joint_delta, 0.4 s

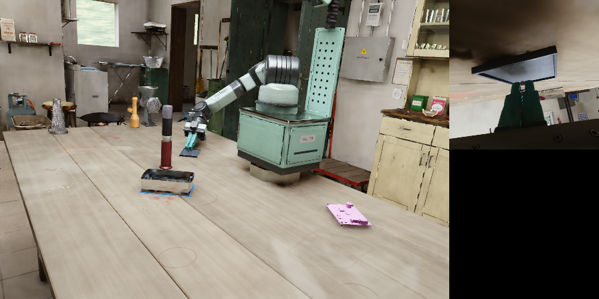R joints 126 90 53 99 -27 52 -111, 163 -369 29, 61 53 -59, -65 76 0, 6. Camera 884 850 420, -58 -77 -27, -81 58 8

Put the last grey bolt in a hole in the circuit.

R474412496643478409563497
